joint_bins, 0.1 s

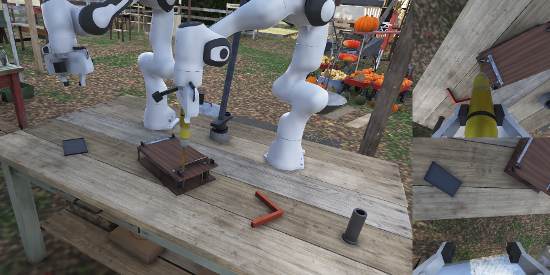R joints -17 -9 11 128 14 63 -16, 551 -382 337, 0 19 -98, -5 98 19, 70. L joints 31 -2 0 125 0 56 -17, 513 83 306, 1 0 -100, -75 -66 -1, 33. Camera 1263 511 648, -82 -38 -43, -45 89 8

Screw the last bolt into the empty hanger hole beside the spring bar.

128 131 130 129 114 122 123 224 128 129 128 128 128 127 128 0
